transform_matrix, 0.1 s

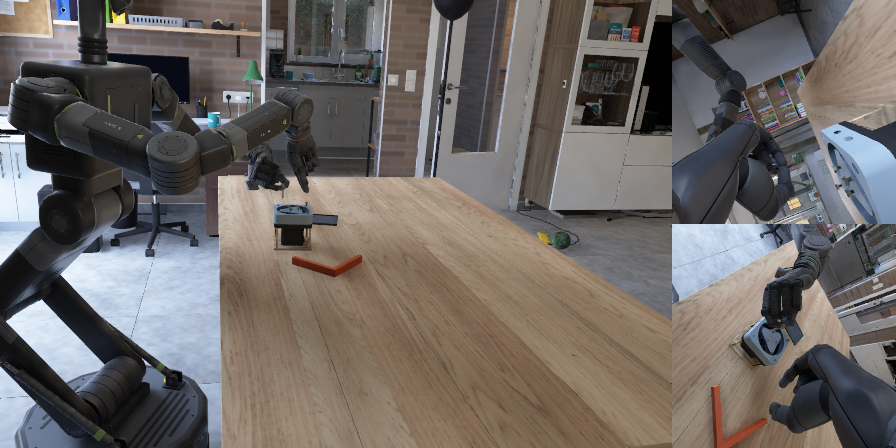R 523 62 205, 31 1 -95, -35 93 -11, 11, tips 15 29 125, 15 66 125, 6 43 74, -10 40 66, -22 39 60. L 449 158 169, 89 -34 -30, 33 94 -6, 0, tips 18 -40 106, 19 -54 107, 7 -44 67, -10 -41 60, -21 -40 55. Base. Camera 824 -1226 536, -16 94 -31, 98 18 5
right matrix: -0.884 -0.349 0.312 0.523 -0.365 0.931 0.007 0.062 -0.293 -0.108 -0.950 0.205; gripper: 0.011; thumb: 0.015 0.029 0.125; index: 0.015 0.066 0.125; middle: 0.006 0.043 0.074; ring: -0.010 0.040 0.066; little: -0.022 0.039 0.060
left matrix: -0.301 0.335 0.893 0.449 0.051 0.941 -0.336 0.158 -0.952 -0.055 -0.300 0.169; gripper: 0.000; thumb: 0.018 -0.040 0.106; index: 0.019 -0.054 0.107; middle: 0.007 -0.044 0.067; ring: -0.010 -0.041 0.060; little: -0.021 -0.040 0.055
base: 0.000 0.000 0.000

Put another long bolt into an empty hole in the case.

right matrix: -0.884 -0.349 0.312 0.523 -0.365 0.931 0.006 0.062 -0.293 -0.108 -0.950 0.205; middle: 0.006 0.043 0.075; little: -0.021 0.039 0.059
left matrix: -0.240 0.375 0.895 0.441 0.079 0.927 -0.367 0.143 -0.968 -0.017 -0.252 0.159; thumb: 0.018 -0.041 0.105; index: 0.019 -0.053 0.106
